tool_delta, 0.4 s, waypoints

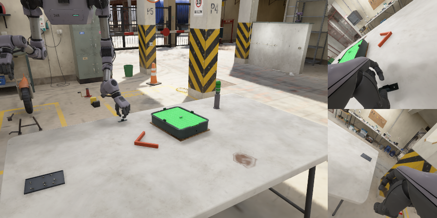R -870 320 1323, 3 100 -8, 25 -9 -96, 18, tips 15 23 124, 22 69 125, 5 44 74, -11 40 66, -27 38 60. L -275 616 1425, 0 100 0, -77 0 63, 11, tips 16 -28 109, 22 -65 110, 5 -44 74, -11 -40 66, -27 -38 60. Base. Camera 641, 0 37 93, 100 1 0

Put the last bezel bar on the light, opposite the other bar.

R500500500t500500500i500500500m500500499r500499500l500500500 L498497528500500499501t499500500i500499500m500500500r500500500l500500500 B500500500
